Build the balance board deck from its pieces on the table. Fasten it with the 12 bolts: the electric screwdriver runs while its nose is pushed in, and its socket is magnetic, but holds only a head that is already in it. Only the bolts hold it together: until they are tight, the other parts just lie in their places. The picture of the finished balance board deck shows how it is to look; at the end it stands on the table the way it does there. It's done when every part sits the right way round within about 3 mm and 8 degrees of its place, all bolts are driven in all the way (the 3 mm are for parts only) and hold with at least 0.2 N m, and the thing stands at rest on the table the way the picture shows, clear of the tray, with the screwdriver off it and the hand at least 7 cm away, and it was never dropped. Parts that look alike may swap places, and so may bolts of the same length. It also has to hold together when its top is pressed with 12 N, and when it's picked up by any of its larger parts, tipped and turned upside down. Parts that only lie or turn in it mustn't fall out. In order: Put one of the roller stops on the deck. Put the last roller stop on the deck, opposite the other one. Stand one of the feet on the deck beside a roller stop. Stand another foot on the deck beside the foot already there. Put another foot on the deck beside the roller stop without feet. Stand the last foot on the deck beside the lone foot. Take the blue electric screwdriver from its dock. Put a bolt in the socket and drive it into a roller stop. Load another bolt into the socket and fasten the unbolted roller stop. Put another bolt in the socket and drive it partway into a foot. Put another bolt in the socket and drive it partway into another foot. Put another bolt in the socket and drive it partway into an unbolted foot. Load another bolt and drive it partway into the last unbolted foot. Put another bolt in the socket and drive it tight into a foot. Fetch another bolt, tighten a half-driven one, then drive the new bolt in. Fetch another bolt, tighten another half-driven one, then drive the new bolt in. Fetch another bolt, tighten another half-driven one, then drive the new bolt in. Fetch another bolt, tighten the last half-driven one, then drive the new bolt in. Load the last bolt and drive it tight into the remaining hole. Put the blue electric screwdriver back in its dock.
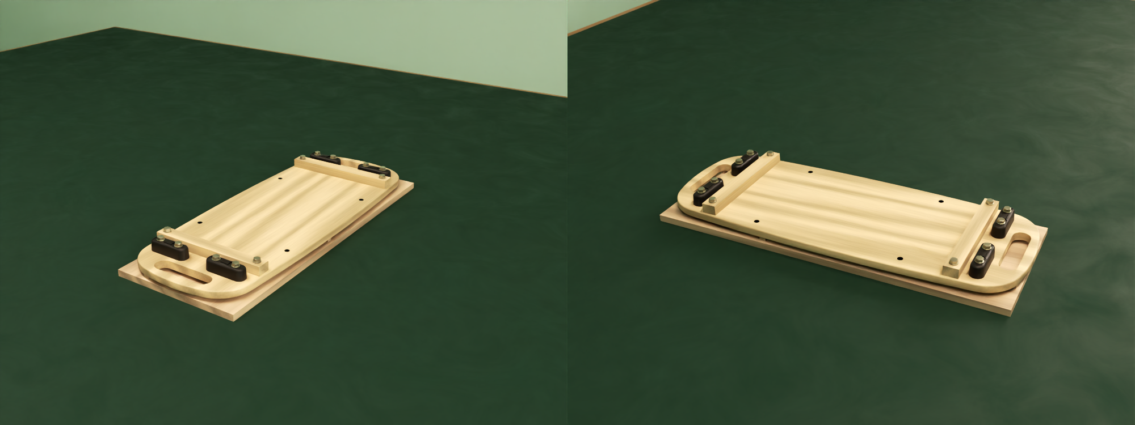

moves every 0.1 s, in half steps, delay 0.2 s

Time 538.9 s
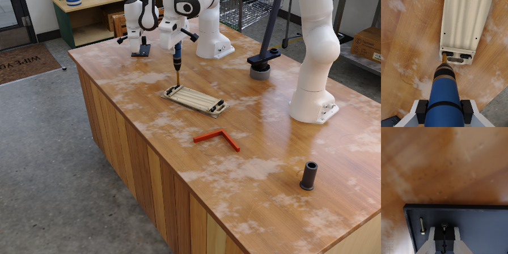C537 R423726724503600499500500600002e474578723 L482678623502600497454498411037e580574580

R498468494500510500500 L518504473520500511500
R498466487500524503500 L521506468522500514500
R497472478500540503500 L523508467524500513500
R492482469502554503500 L520510466523500511500
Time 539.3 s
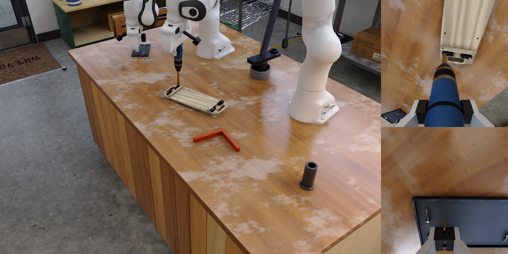C537 R423721723503600499504501600002e479575722 L484678619497600506454504411037e585571578

R492490461502564503500 L520512469521500509500
R491494460502568503500 L520514469521500509500
R491494460502570506500 L520514469521500509500
R492494457503570505500e506502457 L518516470520500508500
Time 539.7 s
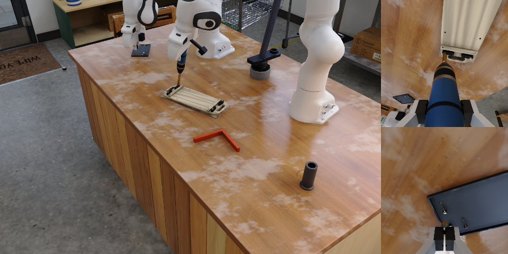C537 R422717717500600500542500591002e483572718 L488679612485596524453515413037e592568575

R493496456504572502500 L516516474519500506500
R494496457504572502500 L515512480515500504500
R495496459505572504500 L511506485510500503500
R494494457507572503500 L506500491506502501500
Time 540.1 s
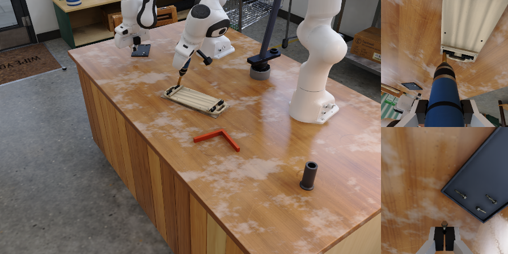C537 R421715707498600502583500556002e485573709 L492682605477589540451524416037e594567574

R494496457506572501500 L503496493504502499500
R498496455507570500500 L500490497
R498494452509570499500 L496478501500498500500
R499494450512570496500 L487466499496496498500
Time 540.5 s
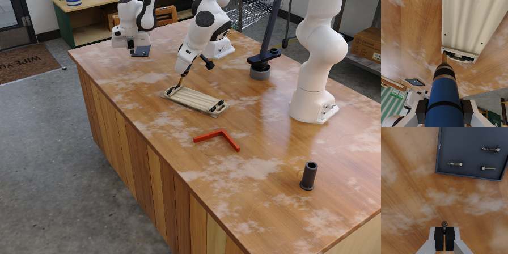C537 R420714698499600507600501504002e487573701 L494683603475586545450528418037e595567574

R500494448514572495500 L474458499493494493500
R502494447513572494500e508514455 L457452494488490486500
R502496447511570492500 L440450491483484480500
R502494444510570490500 L425448492479478478500
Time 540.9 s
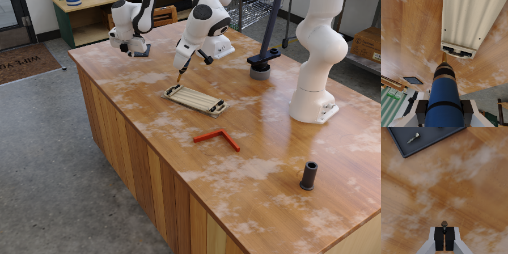C537 R419713687507599514587501451002e489575693 L491677603477588541454527416037e597566574

R504492443510570486500 L417446497478470476500
R507492444507570483500 L411444502479462478500
R509494440508568480500 L411446509483454480500
R514494434506566474500 L414448517484446482500
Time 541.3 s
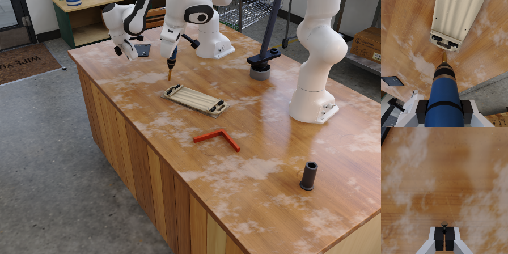C537 R420712675522596514549501413002e489579685 L476667601488596524473520406037e590569572

R520492427501564467500 L417448525487440485500
R519488423498564462500 L423450533488438486500
R523486418493560459500 L431458534490442490500
R527486414487558458500 L446474531493452493500
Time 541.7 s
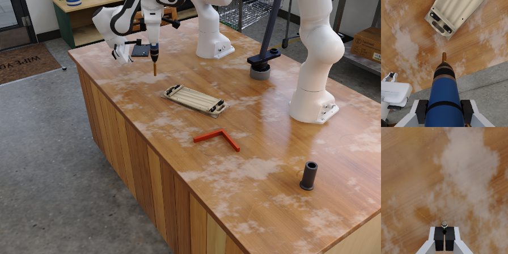C537 R423710660544590502501502400002e486583681 L458656604496600507515508401037e575577574

R532486414482556454500e472522498 L460490523495464496500
R536486413475550451500 L476504515498478497500
R539486413470542450500 L487512506499490498500
R544486410464536449500 L496510505
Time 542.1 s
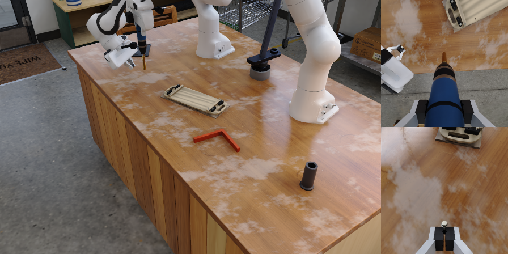C537 R428707642564572473459502409002e480588680 L446650609501600500551500414037e562588579

R543486413461532452500 L500506503
R542486421464528459500 L500500500500500500500
R535490436469522470500
R530496452480514482500
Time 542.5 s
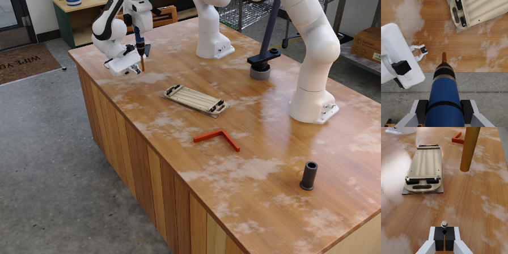C537 R438705623572536441436502423002e473594680 L444653611502600500554499416037e560590580

R520500469489508491500e500508490
R514500482
R509502491
hold
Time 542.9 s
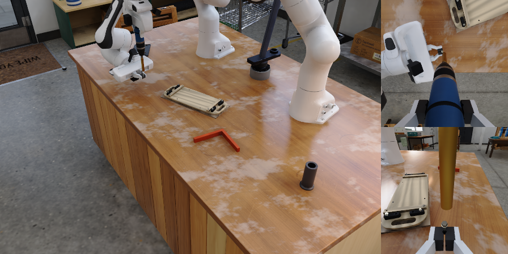C537 R444703612569515429428502430002e471598678 L444653610502600500554498416037e560590580

hold
R500500500500502500500
hold
L500498500499500498500
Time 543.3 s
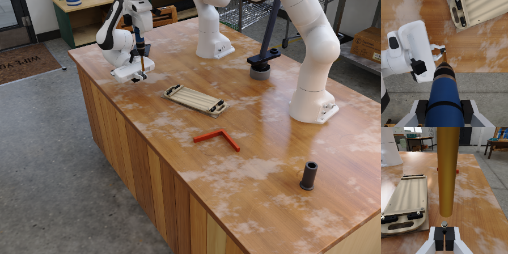C537 R445703611569514429428501430002e471598678 L444653610502600500554498416037e560590580

hold
hold
hold
hold
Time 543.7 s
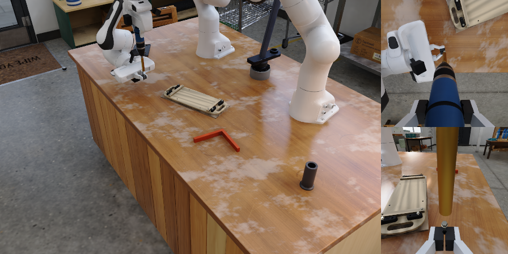C537 R445703611568514428427501431002e471598678 L444653610503600499554498416037e560591580

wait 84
L500502500
L500508500
L501514502
L501514502
L503512500
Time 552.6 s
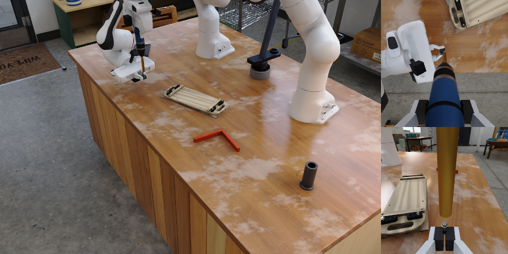C537 R445703611568514428428501431002e471598678 L444654610503600499554498416037e560591580

L502510499
L500506500500502500500
L500504500500510500500
L500502500500530500500
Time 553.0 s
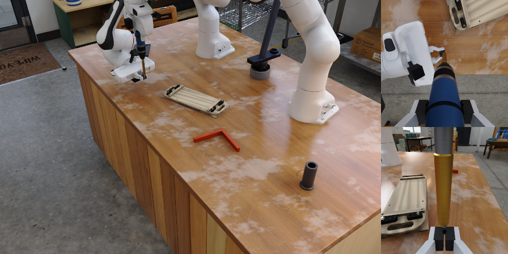C537 R445703611568514428428501431002e471598678 L445657611503600499554498416037e560591580

L498502501500550500500
L498502501500562500500
L501500502500568500500
L501500502500570500500
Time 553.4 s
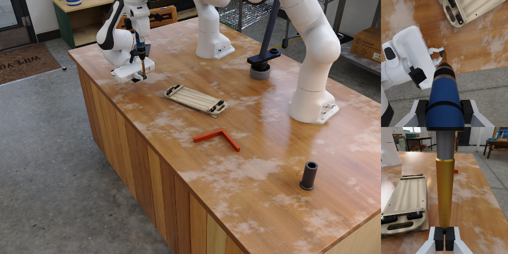C537 R445704611568515428427501431002e471598678 L444658611503600499535498406037e559591579

L501500502500570500500
L501500502500570500500
L501498502500566500500
L501498502500552500500
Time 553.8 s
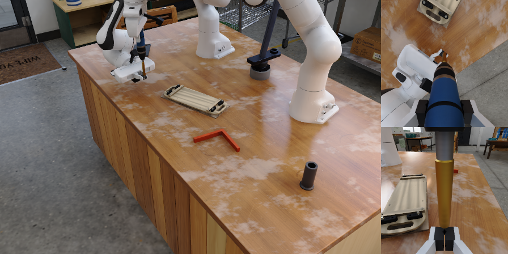C537 R445704611568515428428501431001e471598678 L444658612502600497482497402037e559592578

L501498502500536500500
L500498500502518499500
hold
hold
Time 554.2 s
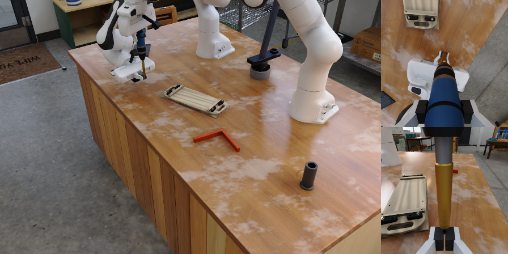C537 R445703611568514428428501431002e471598678 L445658612501600496445498417037e559592577

hold
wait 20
L500494500
L502492499
L502490499
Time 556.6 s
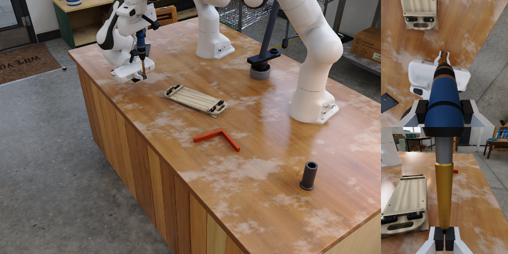C537 R445703611568514428428501431002e471598678 L444658612501600496443498418037e558592577

L500488500
L498492501
L498498501
L500506500500496500500
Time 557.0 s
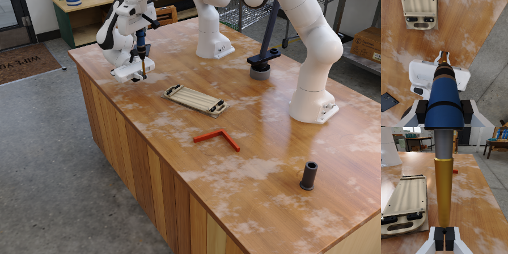C537 R445703611568514428427501431002e471598678 L444657612501600497443498418037e559592577

L499506498500490500500
L500502500500472500500
L500502500500452500500
L500498500500440500500
